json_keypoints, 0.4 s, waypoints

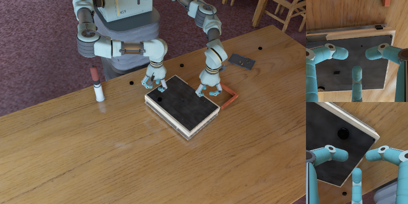R 520 -55 120, 0 0 -100, -96 -27 0, 34, tips 0 -25 132, 21 12 132, -21 12 132. L 659 148 115, 0 0 -100, 77 64 0, 34, tips 0 25 132, 22 -13 132, -22 -12 133. Base. Camera 1243 -451 1002, -56 30 -77, 45 89 1
{"right": {"points": [519.2, -54.8, 239.6, 545.5, -47.5, 119.7, 493.9, -61.9, 119.5], "thumb": [0.0, -25.0, 132.4], "index": [21.3, 12.5, 132.3], "middle": [-21.4, 12.3, 132.0]}, "left": {"points": [659.6, 148.0, 235.0, 680.1, 165.0, 114.9, 638.9, 130.5, 115.0], "thumb": [0.0, 24.6, 132.2], "index": [21.7, -12.7, 132.5], "middle": [-21.5, -12.3, 132.8]}, "base": [0.0, 0.0, 0.000]}

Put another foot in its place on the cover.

{"right": {"points": [518.6, -54.1, 239.9, 544.9, -47.2, 120.0, 493.4, -61.6, 119.8], "thumb": [0.0, -24.6, 132.4], "index": [21.4, 12.6, 132.2], "middle": [-21.4, 12.5, 132.0]}, "left": {"points": [579.6, 169.2, 230.5, 600.4, 186.3, 110.5, 558.9, 151.4, 110.6], "thumb": [0.0, 24.7, 132.2], "index": [21.4, -13.0, 132.7], "middle": [-22.1, -12.5, 132.1]}, "base": [0.1, 0.0, 0.000]}
